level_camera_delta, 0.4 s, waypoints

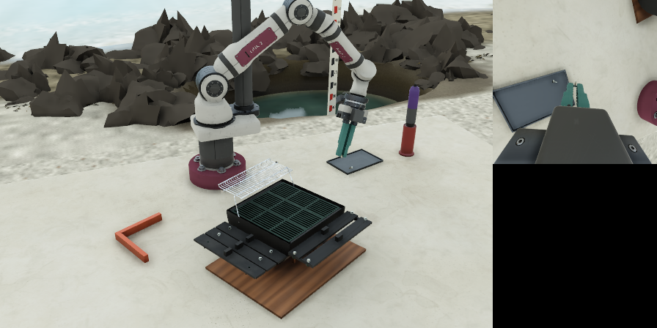R 265 714 1396, -26 91 -32, -92 -33 -19, 6. Camera 773, -1 47 88, 100 3 0

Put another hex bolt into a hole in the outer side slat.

R479496459505438542497
